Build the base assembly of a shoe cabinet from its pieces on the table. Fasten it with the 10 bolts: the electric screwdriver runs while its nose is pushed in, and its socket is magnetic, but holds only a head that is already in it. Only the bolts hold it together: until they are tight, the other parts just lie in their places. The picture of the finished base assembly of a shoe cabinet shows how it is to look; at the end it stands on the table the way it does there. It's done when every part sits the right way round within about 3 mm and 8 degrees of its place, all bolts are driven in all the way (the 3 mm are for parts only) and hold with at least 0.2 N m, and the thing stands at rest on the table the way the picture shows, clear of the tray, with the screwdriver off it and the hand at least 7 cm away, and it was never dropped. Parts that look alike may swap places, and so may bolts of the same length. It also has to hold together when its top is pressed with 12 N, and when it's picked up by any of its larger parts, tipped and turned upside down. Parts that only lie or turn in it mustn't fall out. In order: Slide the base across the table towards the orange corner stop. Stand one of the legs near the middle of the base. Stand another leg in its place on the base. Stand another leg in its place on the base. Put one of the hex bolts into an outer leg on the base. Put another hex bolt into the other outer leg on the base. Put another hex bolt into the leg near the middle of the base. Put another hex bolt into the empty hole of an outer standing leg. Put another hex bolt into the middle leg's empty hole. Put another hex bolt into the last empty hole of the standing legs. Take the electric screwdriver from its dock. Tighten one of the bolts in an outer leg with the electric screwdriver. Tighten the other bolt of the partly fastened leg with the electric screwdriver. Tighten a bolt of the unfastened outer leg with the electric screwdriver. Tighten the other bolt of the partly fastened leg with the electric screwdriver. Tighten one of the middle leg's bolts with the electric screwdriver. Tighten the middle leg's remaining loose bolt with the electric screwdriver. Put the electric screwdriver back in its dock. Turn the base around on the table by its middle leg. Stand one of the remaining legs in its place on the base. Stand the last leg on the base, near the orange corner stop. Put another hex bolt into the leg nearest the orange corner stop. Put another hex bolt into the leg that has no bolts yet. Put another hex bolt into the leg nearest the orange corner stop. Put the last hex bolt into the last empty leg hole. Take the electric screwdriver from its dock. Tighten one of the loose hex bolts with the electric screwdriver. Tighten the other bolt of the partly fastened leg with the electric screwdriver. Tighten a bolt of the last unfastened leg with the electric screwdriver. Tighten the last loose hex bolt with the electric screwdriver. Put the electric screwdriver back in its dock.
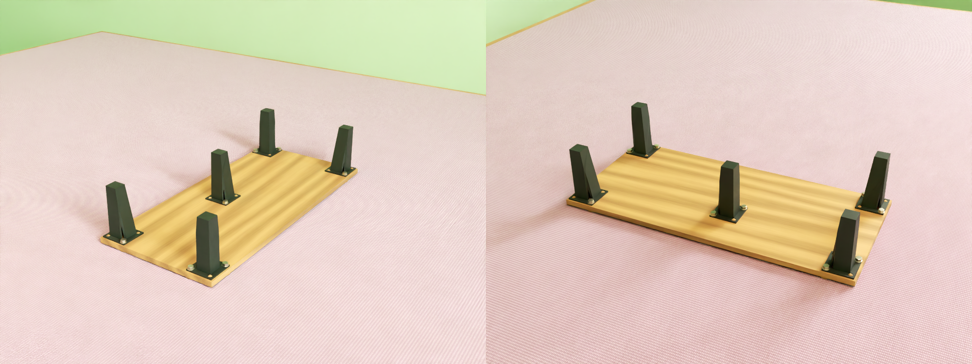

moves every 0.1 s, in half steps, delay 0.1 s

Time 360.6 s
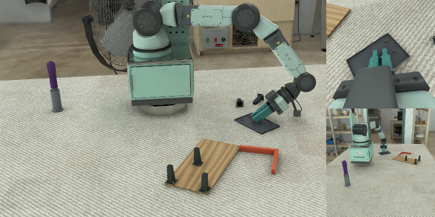C524 R574702662420559492489499599011e568609688

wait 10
R500500500500500500497
hold
hold
R500500500500500500508
R500500500500500500497
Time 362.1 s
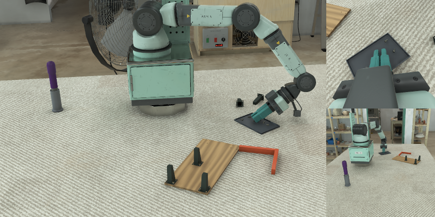C524 R574702662420559492489499599007e568609688

hold
R500500500500500500497
hold
hold
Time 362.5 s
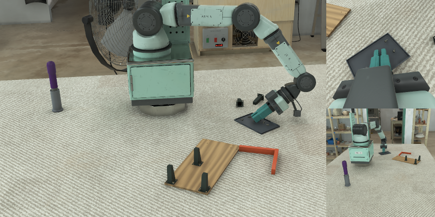C524 R574702662420559492489499599006e568609688

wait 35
R500496500
R500486500
R500476498
R497468493498504500500
R487468483494510499500
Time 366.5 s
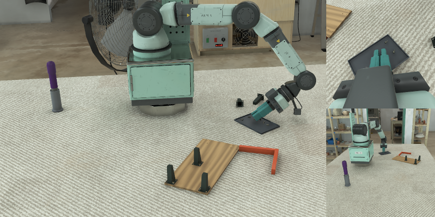C524 R574700662420559492489499599006e568606688

R471478462490518500500
R455490445486526499500e495486485
R445492433480532496500e499492496
R444490430477532494500e501492506
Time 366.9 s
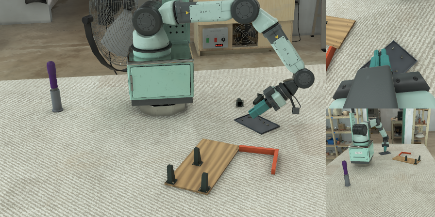C524 R568695655419559497501506600006e567601685

R439490425475532493500e500490502
R440492430476530489500e498490500
R441492434474528487500
R443492436473526483500e497480495
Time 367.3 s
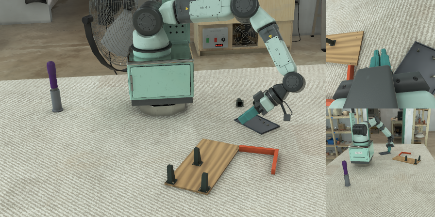C524 R556693641423564505524521595006e567600685

R446496441475524481500
R447498445475524479500e493476493
R445498447476524475500e493476493
R450496452477522473500
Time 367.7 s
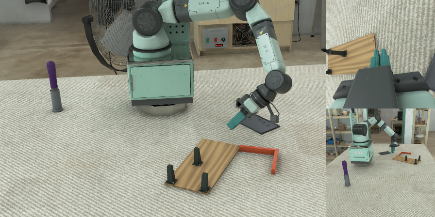C524 R545692628433574506544533583006e566595683

R454496455479520474500
R456498455479520474500
R454498455479520472500
R457498459481518470500
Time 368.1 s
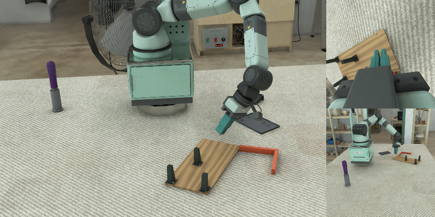C524 R535692618449586502563536569006e563588678

R454498461482518468500
R458496466482518468500
R458496466484520466500
R461494468484520466500
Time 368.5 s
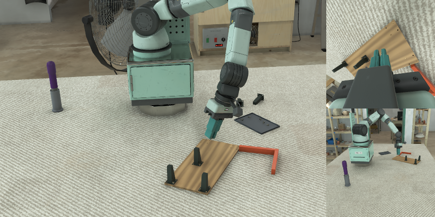C524 R526691610468595496578529555006e554576668

R459494470484520466500
R460494474486518467500
R460496474487518469500
R466496473489518471500
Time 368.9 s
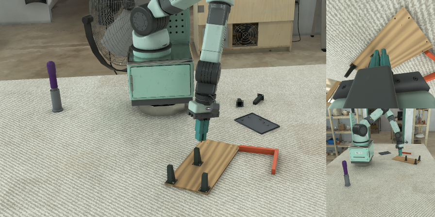C524 R517691604490599488590514541006e534563652

R475508473490514476500
R483522472493510482500
R494540477
R502548478499502496500
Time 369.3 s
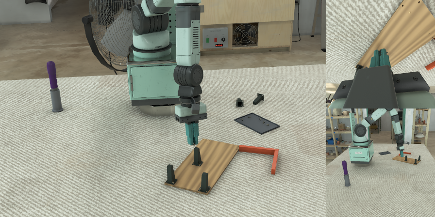C524 R511692599504598482595502531006e507558637

R505542485
R502524488
R503510494
hold
